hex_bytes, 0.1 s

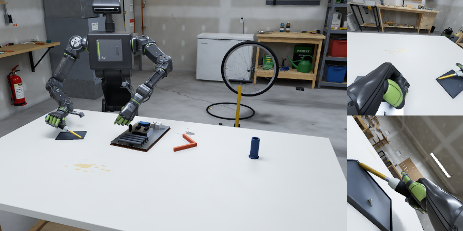R -648 676 1500, -27 68 -68, 18 -66 -73, 0, tips 65 97 78, 21 30 70, 5 29 61, -11 28 55, -27 37 70. L -302 618 1491, -62 77 15, 11 -10 99, 0, tips 21 -44 80, 17 -47 124, 6 -44 74, -10 -40 66, -22 -38 60. Base. Camera 1476, 0 36 93, 100 0 0

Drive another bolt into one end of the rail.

8017F07FD86080281CFEA800800800800800800800800800800800800800800800800800800800800800FFF800800800800800800800800800800800800800800800800800800
